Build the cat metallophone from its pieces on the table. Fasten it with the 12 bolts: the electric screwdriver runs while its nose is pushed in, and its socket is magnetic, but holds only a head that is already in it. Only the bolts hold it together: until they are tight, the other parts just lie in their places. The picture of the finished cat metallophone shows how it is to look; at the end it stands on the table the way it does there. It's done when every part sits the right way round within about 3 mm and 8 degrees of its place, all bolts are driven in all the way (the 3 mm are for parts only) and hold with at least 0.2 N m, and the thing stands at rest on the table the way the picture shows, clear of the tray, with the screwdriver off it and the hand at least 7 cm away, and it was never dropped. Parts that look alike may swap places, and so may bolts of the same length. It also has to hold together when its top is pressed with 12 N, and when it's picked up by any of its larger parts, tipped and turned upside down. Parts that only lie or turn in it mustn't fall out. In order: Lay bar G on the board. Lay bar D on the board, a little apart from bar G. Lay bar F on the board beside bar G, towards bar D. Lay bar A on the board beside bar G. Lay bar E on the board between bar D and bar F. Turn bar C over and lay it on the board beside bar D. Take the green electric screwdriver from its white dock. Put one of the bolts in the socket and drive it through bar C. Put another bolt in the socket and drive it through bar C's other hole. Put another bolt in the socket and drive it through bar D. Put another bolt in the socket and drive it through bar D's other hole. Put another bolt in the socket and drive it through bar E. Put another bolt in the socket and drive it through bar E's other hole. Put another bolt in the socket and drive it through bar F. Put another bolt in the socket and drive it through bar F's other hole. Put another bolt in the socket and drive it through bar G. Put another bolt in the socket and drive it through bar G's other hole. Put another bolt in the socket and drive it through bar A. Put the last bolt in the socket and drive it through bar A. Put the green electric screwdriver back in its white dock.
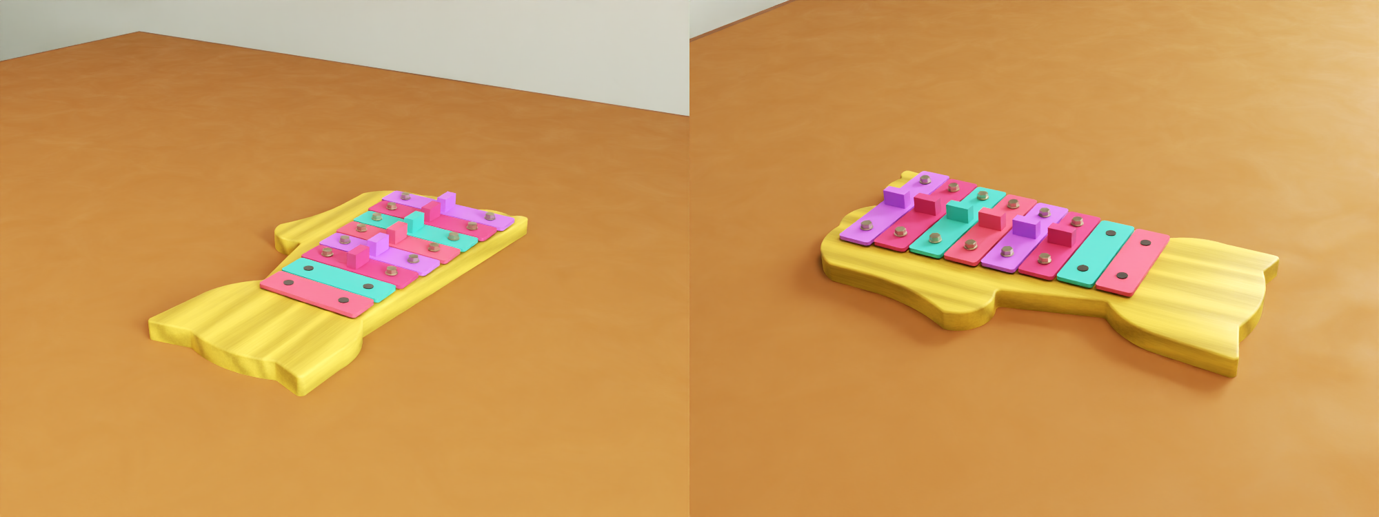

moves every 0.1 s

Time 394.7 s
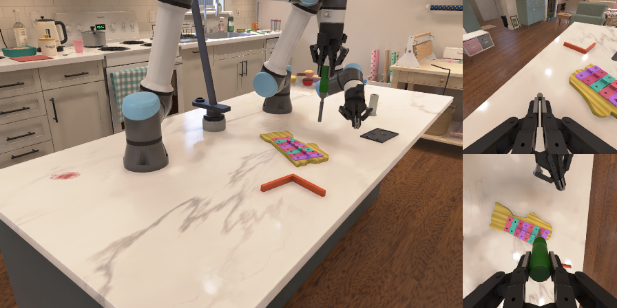C523 R583555555498600499573501431029 L618606569487552416401498514003

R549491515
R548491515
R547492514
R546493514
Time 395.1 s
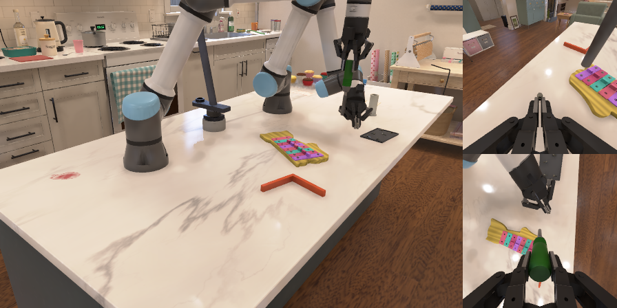C523 R601552561498600499573501432029 L618606569487552416401498514003

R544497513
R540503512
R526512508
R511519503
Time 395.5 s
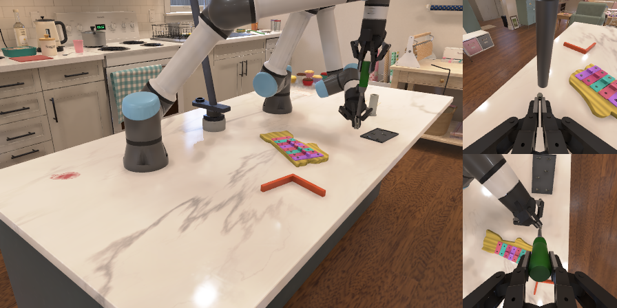C523 R618554566498600499573501431029 L618606569487552416401498514003

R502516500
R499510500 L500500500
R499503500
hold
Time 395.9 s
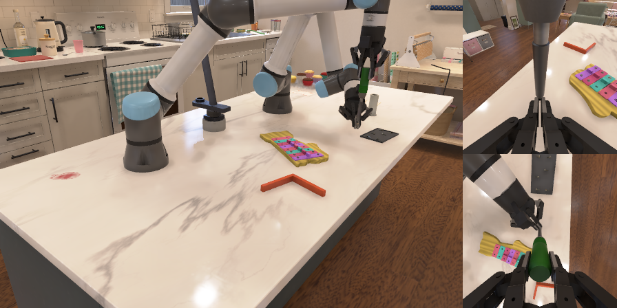C523 R618559566499600500573501432029 L618606569487552416401498514003

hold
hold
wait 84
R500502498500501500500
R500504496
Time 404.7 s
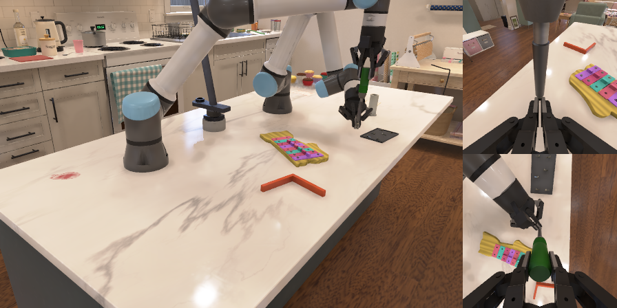C523 R618559566499600500572501431029 L618606569487552416401498514003

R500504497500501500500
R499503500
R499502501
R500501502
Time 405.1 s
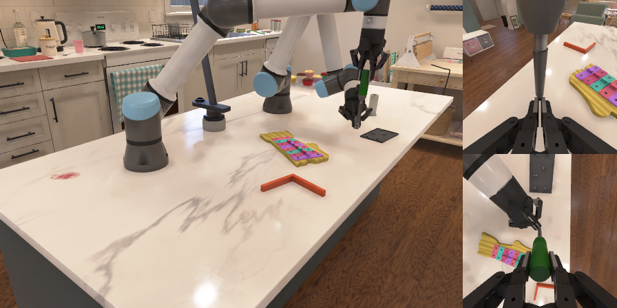C523 R618560565499600500572501430029 L618606569487552416401498514003

R500501501 L500499500
R500502500
hold
L500499500499501500500
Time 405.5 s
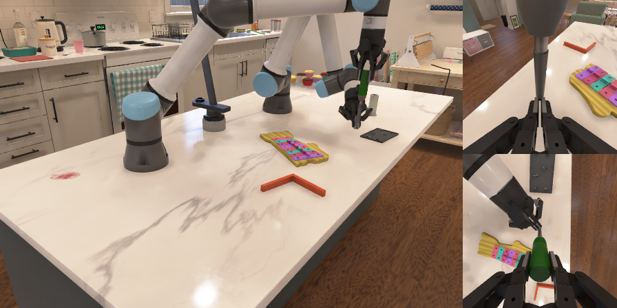C523 R618561565499600500572501430029 L618606569487553416401498514003

hold
hold
hold
hold
R500502500500499500500
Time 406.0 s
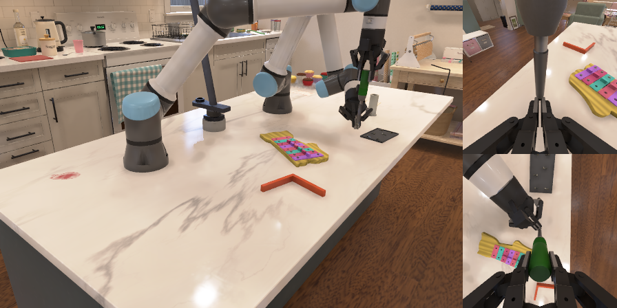C523 R618561565498600500572501431029 L618606569486552416401498515003

R500502500500495500500
R500502500500492500500
R500501501500491500500
R500500501500494500500
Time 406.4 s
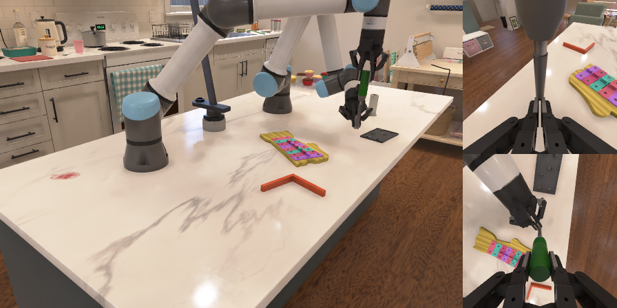C523 R618561565498600499578501438029 L618606569486552416401498515003

R500500500500502500500
R500500499500509500500
R499500499500512500500
R499500500500513500500
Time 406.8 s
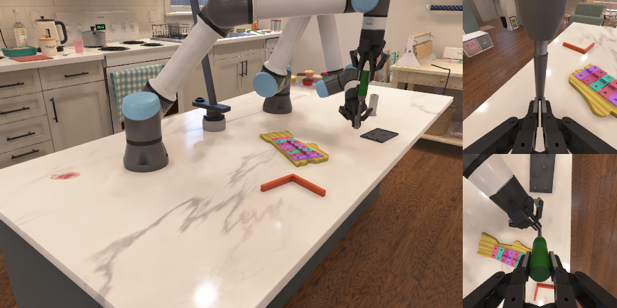C523 R618561565499600500570501429029 L618606569486552416401498515003

R500500500500512500500
R500500500500508500500
R500500500500500500500
R500500500500494500500
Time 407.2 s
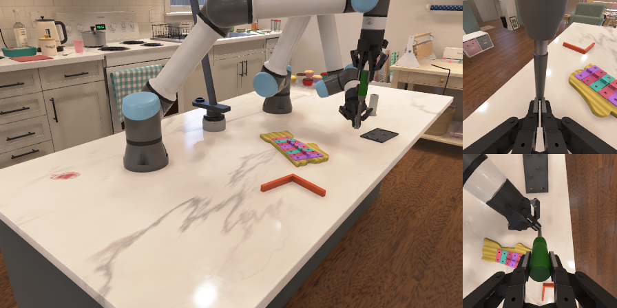C523 R618561565499600500564500423029 L618606569486552416401498515002

R500500500500491500500
R500500500500492500500
hold
hold
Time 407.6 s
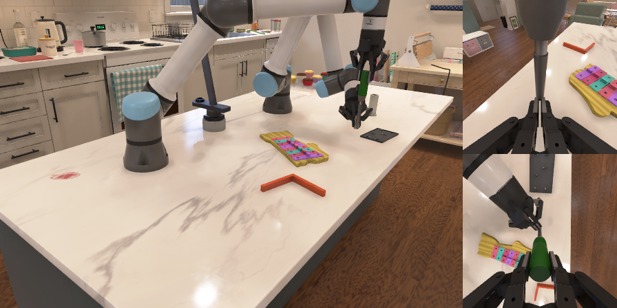C523 R618561565499600500572501430029 L618606569486552416401498515003

hold
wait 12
L500500500500500500514
L500500500500500500506
hold
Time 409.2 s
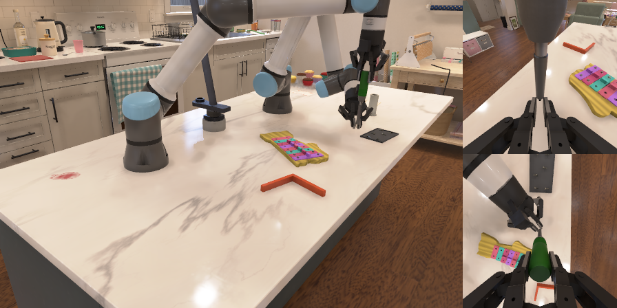C523 R618562565499600500572501430029 L618606569486552416401498515012

hold
hold
hold
L500499501
L501497505
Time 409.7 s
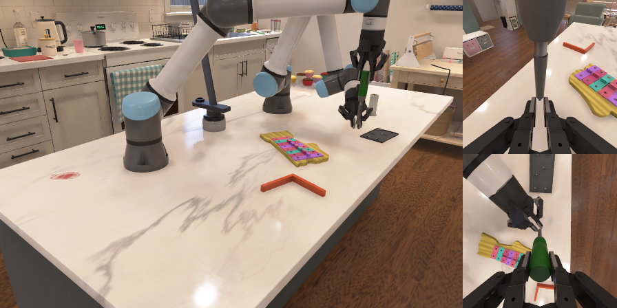C523 R618561565499600500572501430029 L618606569486552416401498515012

R500498500 L502493510501499500500
R500493500 L506492517504497502500
R498487500 L511493522508495503500
R486489496 L513497519512494503500
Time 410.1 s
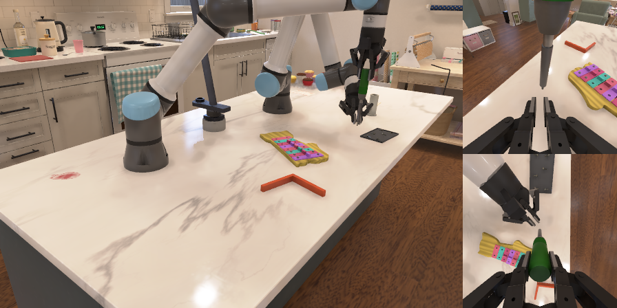C523 R617559565499600500572501430029 L621603576488556418401495510012

R471495492 L513501514515493503500
R460502489 L513503512516491504500
R453507489 L513504512516491504500
R451509488500500500500 L514504511517491503500
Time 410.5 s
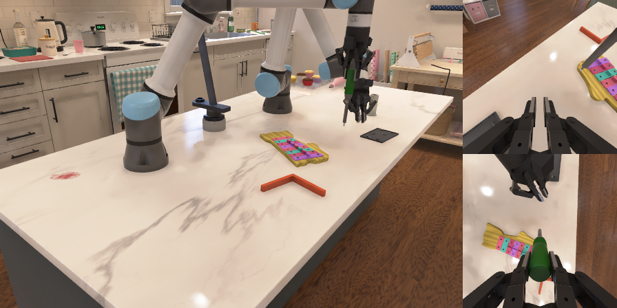C523 R601560561499600500572501430029 L626604582493572431401487497012

R451508487 L514504511517491503500
R451508486 L514503512516491503500
R452510486500500500500 L513503511516491504500
R459518488 L513502511516491504500
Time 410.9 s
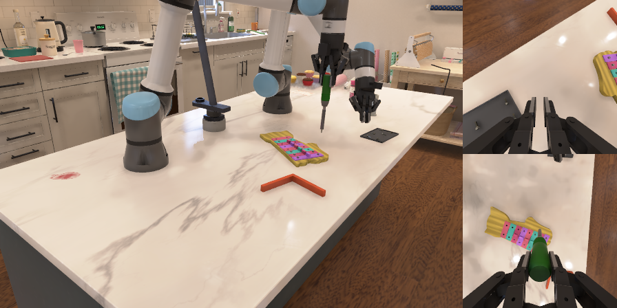C523 R580564555500600500572500430029 L632606587496586449403484480012

R469526492 L513502512516492503500
R483526496 L512503512516492503500
R495521498 L512503512516491504500
R500514499 L513503512516491504500
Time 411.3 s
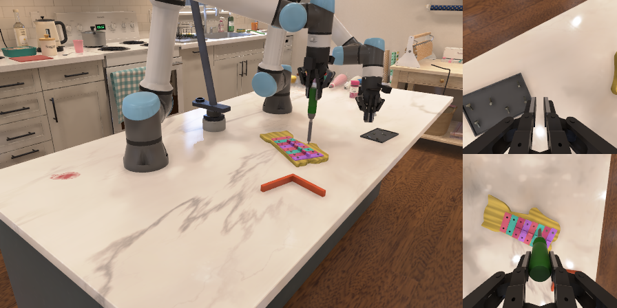C523 R571575552500600500572500430029 L638607592496595470408485464012

R501507499 L513503511516492503500
R500503500 L513503512516492503500
L513503512516491503503
L513504512515491504500
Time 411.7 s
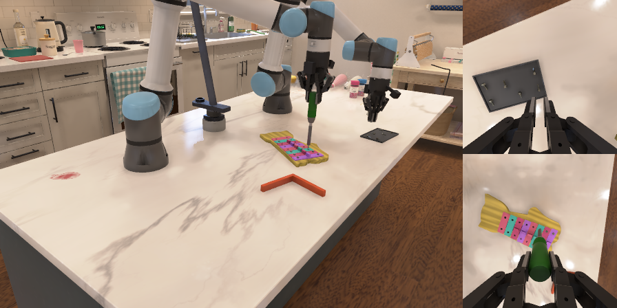C523 R571577552500600500572500430029 L644608597493599492414490449012

L513505511515492504500
L512509512515492504496
L510514513515492504500
L506520512511494502500
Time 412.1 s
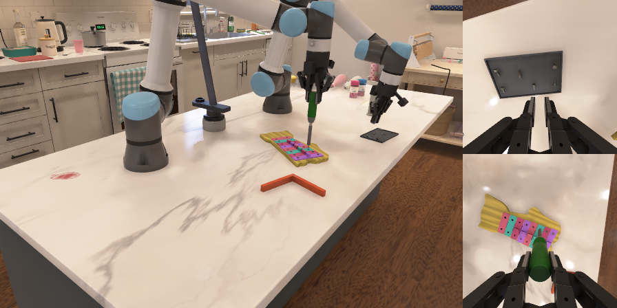C523 R571577552500600500572500430029 L649612603486598513422497438015

L501525509506497501506
L499521505503499500500
L499513503
L500506501
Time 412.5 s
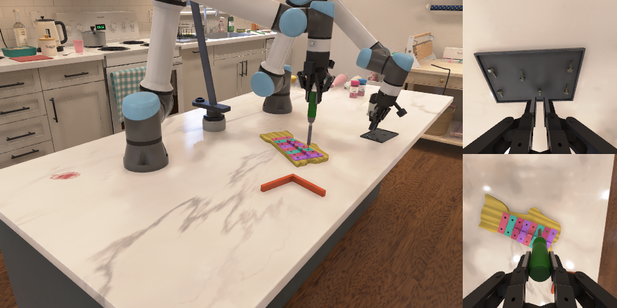C523 R571577552500600500572500430029 L649620606484597519424500435011

hold
hold
hold
hold
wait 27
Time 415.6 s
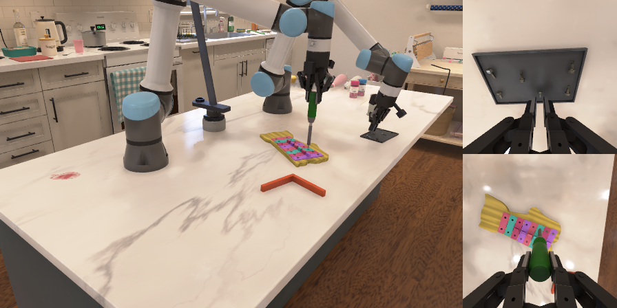C523 R572577552500600500572500430029 L649621606485597519424500435011

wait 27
L500501500
R500500499 L499503500
L499505501
L499506501
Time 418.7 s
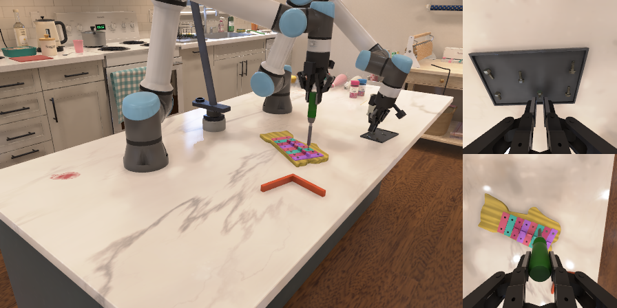C523 R571578552500600500572500430029 L649623606485597519424500435011

R500500500 L500505501
R500501500 L500503501
hold
R500500500
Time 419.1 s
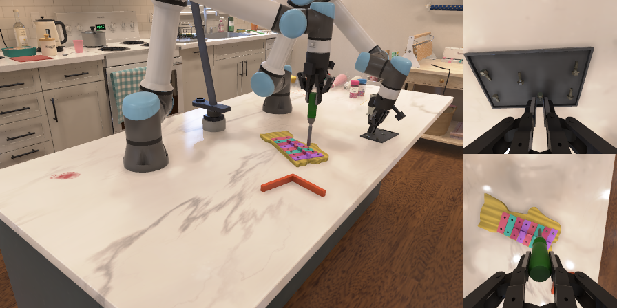C523 R571578552500600500572500430029 L649624606485597519424500435011

L500500500500500500489
R500500500
hold
hold
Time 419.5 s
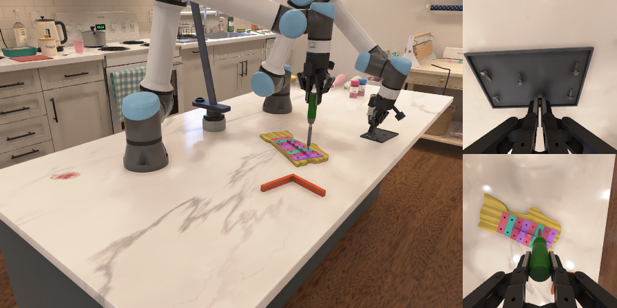C523 R571578552500600500572500430029 L649624606485597519424500435003

hold
R500500500
hold
R500501500
R500501500
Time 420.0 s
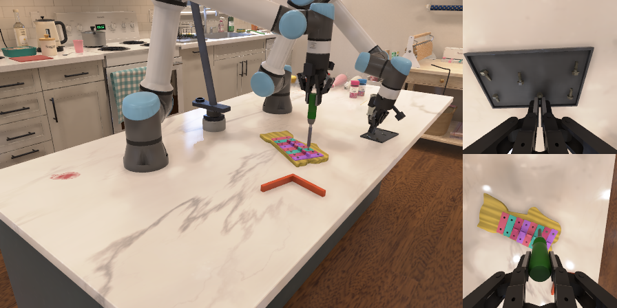C523 R571579552500600500572500430029 L649624606485597519424500435003

hold
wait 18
R500500500 L500498500
R500501500 L500493500
R500502500 L500485499
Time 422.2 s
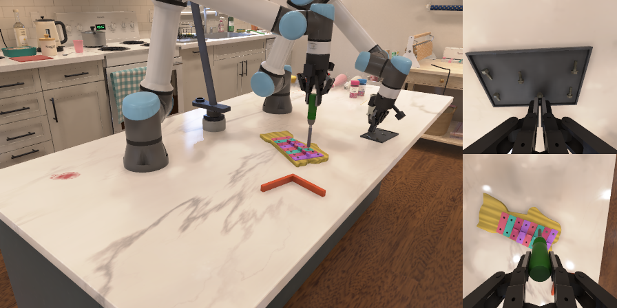C523 R572579552500600500572500430029 L649623606485597518424500435003

R500503500 L499474497498501500500
R500503500 L497467495495503499500
R500503500 L493470491491505498500
R500504500 L490479488487507498500
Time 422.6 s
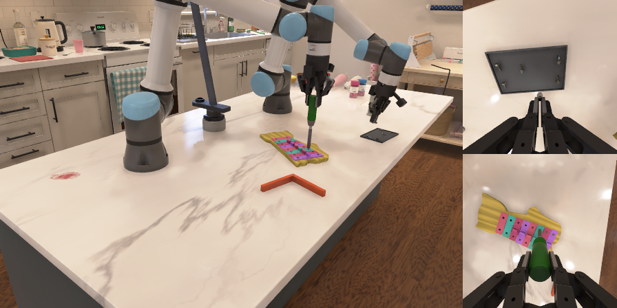C523 R572580552500600500572500430029 L647610604487599512421497439003

R500505500 L489487487485508497500
R500506500 L488493487485508496500
L488498486484508496500
R499505500 L489500485484508497500
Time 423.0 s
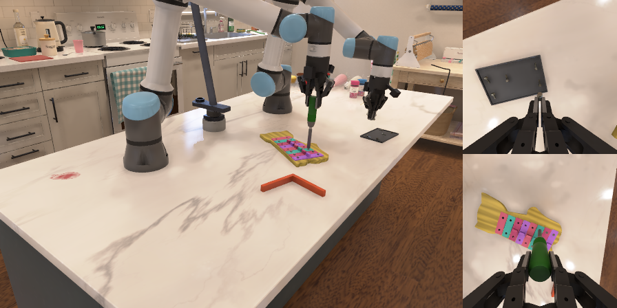C523 R572581552499600500572501430029 L642607598493599490414489451003

L489500485484509497500
R500505500 L489500486484509496500
L488501486484508496500
L488502486484508497500
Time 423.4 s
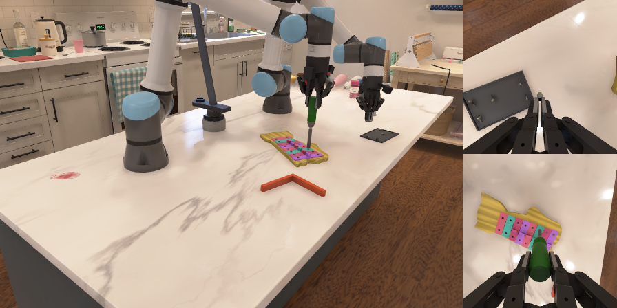C523 R572581552499600500572500430029 L638606592496596471408485464003

R499505500 L489501486485508497500
L489501485484508497500
L488500485484508497500
R500505500 L488500485484509496500
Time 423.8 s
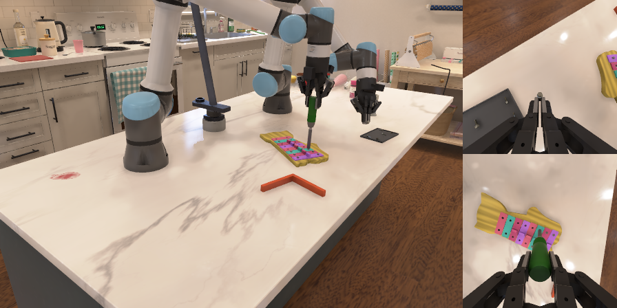C523 R572582552500600500572500430029 L632607586496587450404483479003

L488500485484509496500
R499505500 L488501485484508497500
R499505500 L488501485484508497500
R500505500 L488501486484509497500
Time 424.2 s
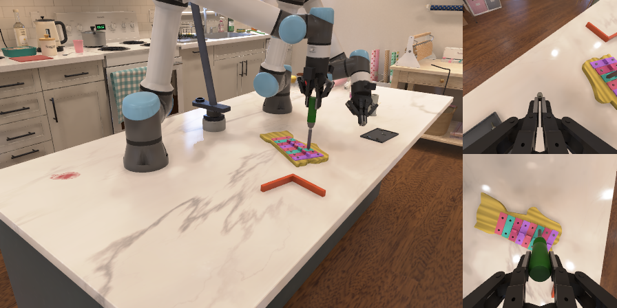C523 R572582552500600500572500430029 L626606578493572431401488497003

R500505500 L488501487484509497500
L489500487484508497500
L488500486484508497500
L488500487485508497500
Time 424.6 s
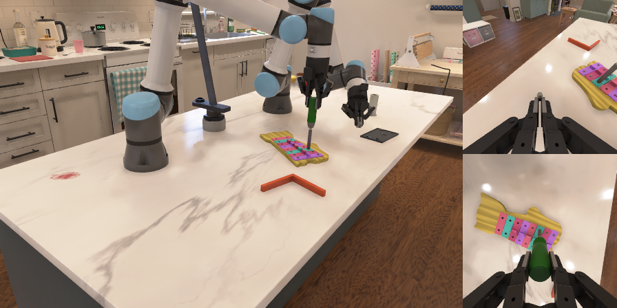C523 R572582552500600500572500430029 L621606572487555417401495512003

L490501489487507498500
L493501492490505499500
hold
L499502499498501500500
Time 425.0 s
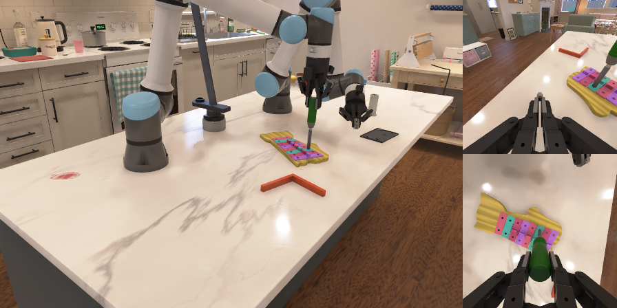C523 R572582552499600500572500430029 L618606569482544412402499520003

hold
hold
hold
hold
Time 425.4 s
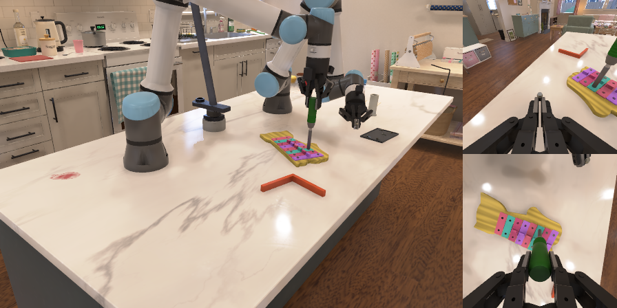C523 R572582552499600500572500430029 L618606569482543411402500520003

hold
hold
hold
hold
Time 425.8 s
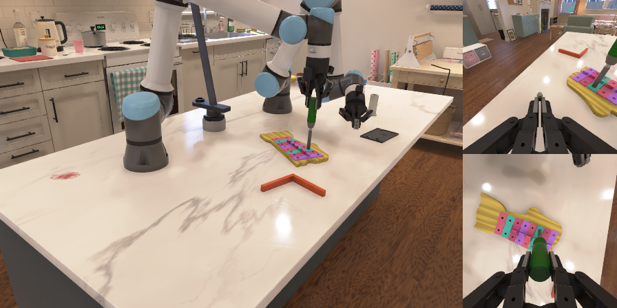C523 R572582552500600500572500430029 L618606569482543411402500520003

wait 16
R499501500
R499498500
R499495500
R499491500
